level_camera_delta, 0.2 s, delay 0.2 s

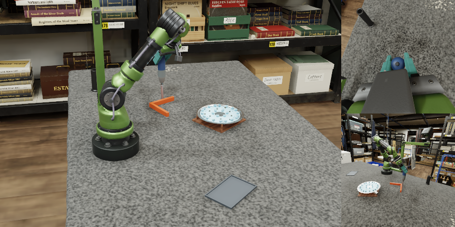R -41 574 1763, -38 77 51, 79 0 61, 34. Camera 1534, 0 43 90, 100 -1 0

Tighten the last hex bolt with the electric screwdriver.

R503501496492501494467
